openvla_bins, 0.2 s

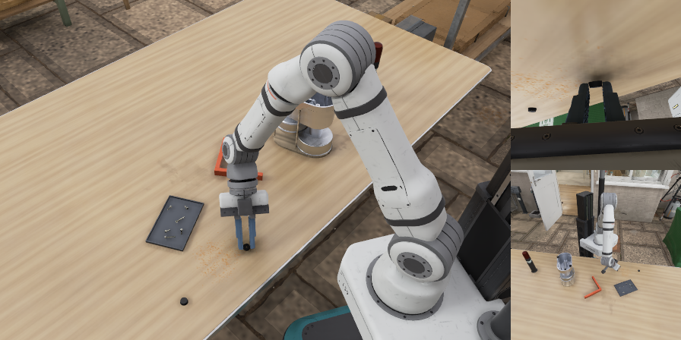R -21 172 1057, 6 99 14, 99 -7 8, 16. Base. Camera 1679, 1 -67 -74

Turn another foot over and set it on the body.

127 128 127 156 126 130 32 128 128 128
